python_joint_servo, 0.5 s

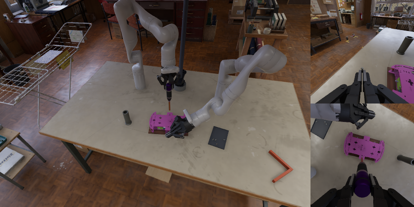R joints 26 24 -36 82 15 78 -37, 355 13 1059, 0 -1 -100, 42 -91 1, 31. L joints -21 54 -35 123 49 -34 13, 560 70 878, 46 -75 -47, -85 -53 1, 2. Camera 1136 250 1712, -66 -28 -69, -32 94 -8
right.servo_j([0.453, 0.426, -0.626, 1.430, 0.256, 1.368, -0.650])
right.gripper.move(0.031)
left.servo_j([-0.360, 0.947, -0.618, 2.142, 0.856, -0.598, 0.222])
left.gripper.move(0.002)

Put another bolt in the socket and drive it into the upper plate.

right.servo_j([0.454, 0.426, -0.626, 1.426, 0.256, 1.372, -0.650])
right.gripper.move(0.015)
left.servo_j([-0.392, 1.167, -0.716, 2.104, 1.188, -0.712, 0.246])
left.gripper.move(0.000)
